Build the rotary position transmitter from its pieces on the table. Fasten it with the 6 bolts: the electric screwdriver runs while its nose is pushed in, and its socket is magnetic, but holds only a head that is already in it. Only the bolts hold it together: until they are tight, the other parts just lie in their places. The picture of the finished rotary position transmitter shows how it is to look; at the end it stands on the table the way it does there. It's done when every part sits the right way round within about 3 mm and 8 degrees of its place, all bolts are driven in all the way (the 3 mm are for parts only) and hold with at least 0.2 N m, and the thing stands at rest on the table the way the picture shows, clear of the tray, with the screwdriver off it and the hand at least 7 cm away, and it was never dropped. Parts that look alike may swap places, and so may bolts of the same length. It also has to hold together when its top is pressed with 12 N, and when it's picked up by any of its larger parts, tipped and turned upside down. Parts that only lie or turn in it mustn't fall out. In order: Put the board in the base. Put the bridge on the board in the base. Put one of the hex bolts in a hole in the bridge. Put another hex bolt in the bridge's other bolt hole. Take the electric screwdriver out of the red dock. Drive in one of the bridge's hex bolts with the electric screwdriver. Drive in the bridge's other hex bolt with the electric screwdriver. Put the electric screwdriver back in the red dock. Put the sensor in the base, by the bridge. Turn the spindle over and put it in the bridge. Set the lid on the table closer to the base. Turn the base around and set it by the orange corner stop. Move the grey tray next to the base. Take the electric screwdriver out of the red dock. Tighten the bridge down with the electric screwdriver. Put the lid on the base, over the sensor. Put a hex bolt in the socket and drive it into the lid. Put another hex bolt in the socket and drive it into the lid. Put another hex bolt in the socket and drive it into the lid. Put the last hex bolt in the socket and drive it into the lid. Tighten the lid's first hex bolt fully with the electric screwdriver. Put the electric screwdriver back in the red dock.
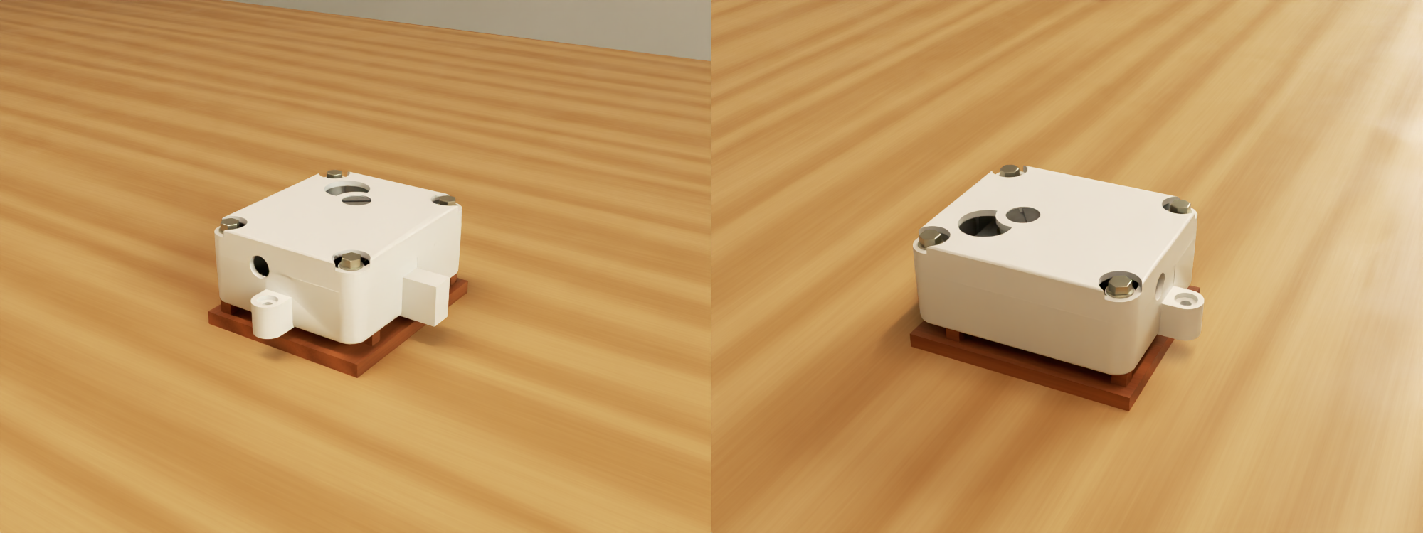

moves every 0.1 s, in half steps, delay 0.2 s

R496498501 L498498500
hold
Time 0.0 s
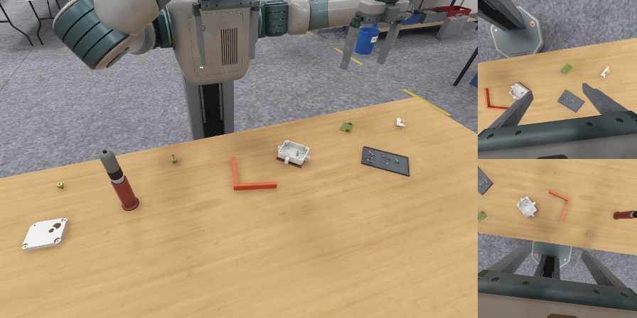C544 R490566419500600500404500471128e431534371 L596578438500600500596500529128e640549499

hold
L497498503
R499500502
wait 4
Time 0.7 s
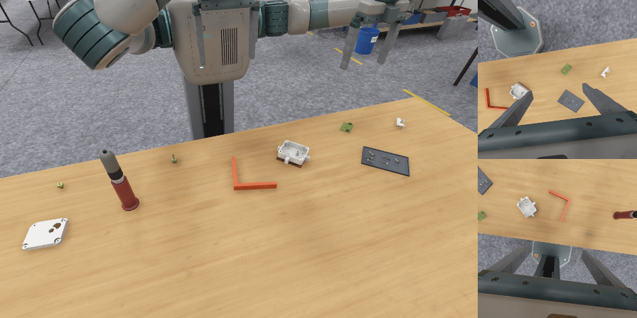C544 R490566419500600500404500471128e431534371 L596578438500600500596500529128e640549499

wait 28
B499505500
B497518501
B495533501
B494544501
B494547502
B494541502
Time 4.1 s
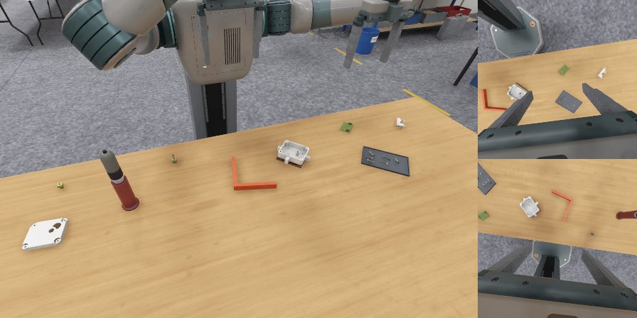C544 R495566422501600501404501471128e437534374 L601578440500600500596500529128e646549502

B496527501
hold
L485492495
hold
hold
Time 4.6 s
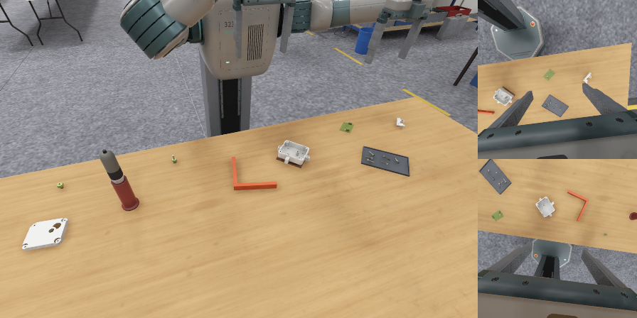C544 R514566430499600500404499471128e453534381 L619579449499600500596501529128e662549510

hold
hold
hold
hold
R494498499
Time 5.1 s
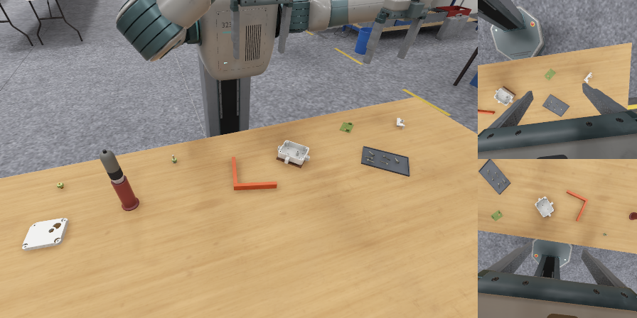C544 R513566430500600500404500471128e453534381 L618578449500600500596501529128e661549510

hold
hold
hold
hold
hold
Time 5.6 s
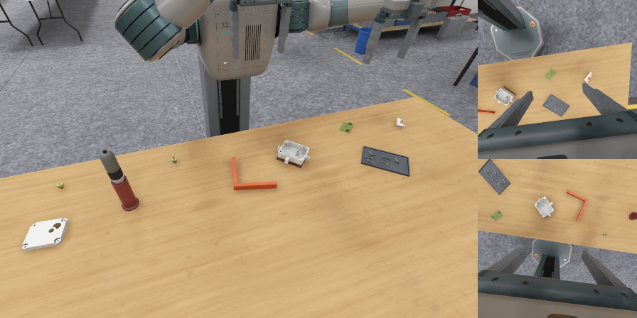C544 R512566430500600500404500471128e453534381 L618578448500600500596500529128e661549510

hold
R496496501 L498496500
R499488502 L499488502
R499474502e500480500 L497474503e500476498
R499460502e501462498 L497458503e500458498
R497444503e500446498 L496442501e500442500
R494434501e500438498 L496432501e500434498
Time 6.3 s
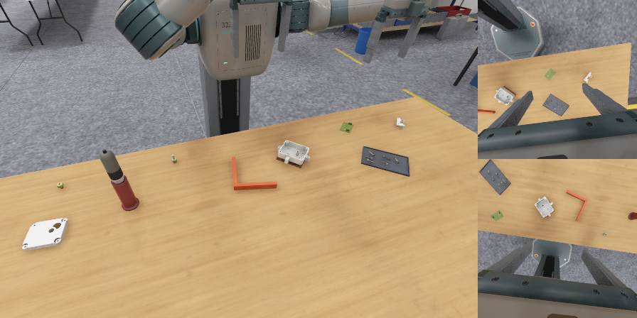C544 R512565430500600500404500471128e453533381 L618577449500600500596500529128e661548510

R496424501e500428498 L498422500e501424498
R498416500e501420498 L498416500e501418498
R499412502e503414495 L497410503e501412498
R497410503e503412493 L497410503e503410497
R497412503e504414491 L497410503e503412497
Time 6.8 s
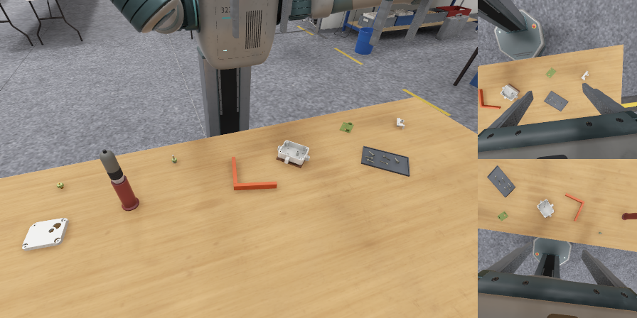C544 R512552430500600500404500471128e453519381 L618564448500600500596500529128e661534510

R496418501e504418489 L498416500e505418497
R496428501e505424485 L496426501e507426494
R496438501e507434484 L498438500e509436494
R496452501e506446482 L497452503e509450496
R496466501e506462482 L499466502e509464496
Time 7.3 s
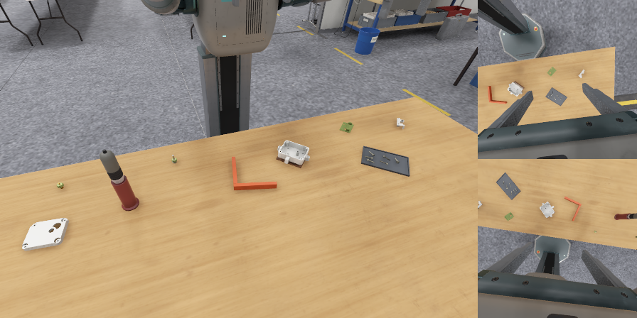C544 R512533430500600500404500471128e452502383 L618545448500600500596500529128e660516510

Re506478482
Le507492494
hold
L497498503
hold
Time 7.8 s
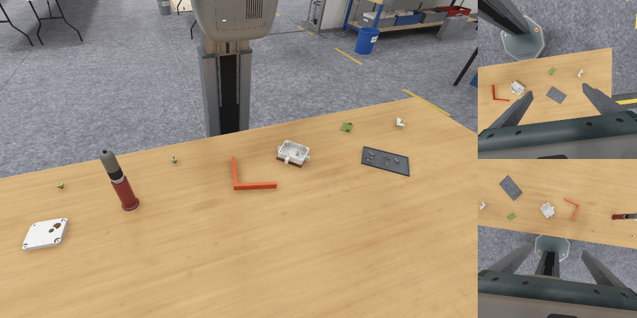C544 R512526430500600500404500471128e453494381 L618538448500600500596500529128e661509511

hold
hold
L496496501
hold
hold
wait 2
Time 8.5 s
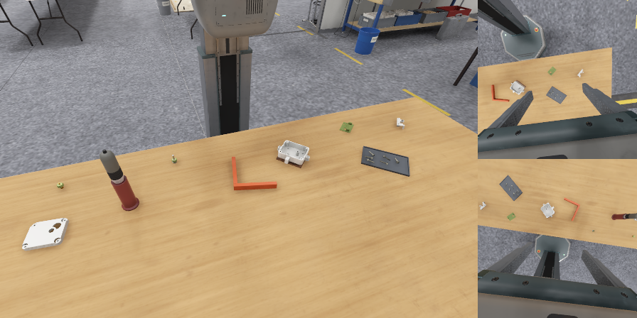C544 R512526430500600500404500471128e453493381 L618538448500600500596500529128e661509510

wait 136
R495510497e491506498 L496508501500500500460
R491530486e466502496 L494530499500502500460
R485556471e437498496 L492558500500506500460
R482578457e415492497 L488582501500512498460
R477594446e407496499 L486600501500520498460
R476602440e419522494 L486612501500530498480
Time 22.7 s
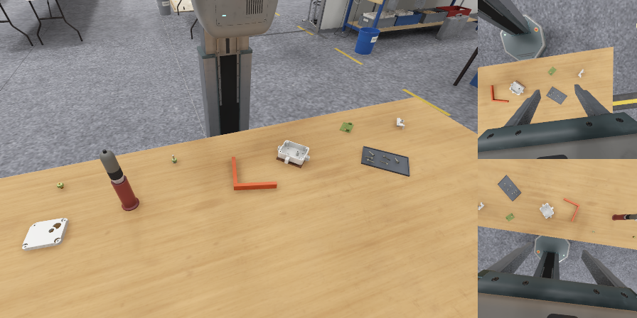C544 R512530427500600500404500471128e448493380 L617543448500600500596500528088e662511511

R473608438 L486620501500536498500
R475610436 L483622498498540499500
R472612435 L483622498498542499500
R472612435e445588492 L483622498498542499500
R471614439 L484622500500542498500
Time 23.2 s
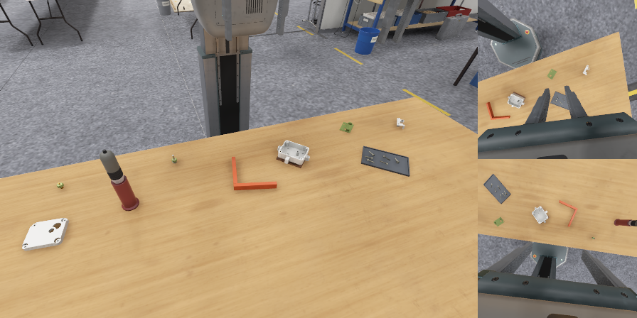C544 R507552415500600501404500471128e432500379 L615567448501600500600499508038e662518515

R473614438 L484622502500542498500
R473614438 L484622502500544498500
R474614434 L484622502498544499500
R474616434 L484620500498542499500
R474614434 L484614500498540499500
